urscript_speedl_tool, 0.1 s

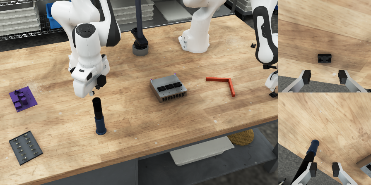R -186 728 809, 0 100 0, 45 0 89, 31. L 696 857 975, 0 100 0, 86 0 52, 56. Camera 917, 0 68 74, 100 0 0

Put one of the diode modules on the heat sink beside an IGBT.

speedl(in_tool([0.001, 0.000, 0.000, 0.00, 0.00, 0.00]), a=5) # right
rq_move(155) # right
speedl(in_tool([0.002, 0.002, 0.008, 0.01, 0.03, 0.02]), a=5) # left
rq_move(77) # left
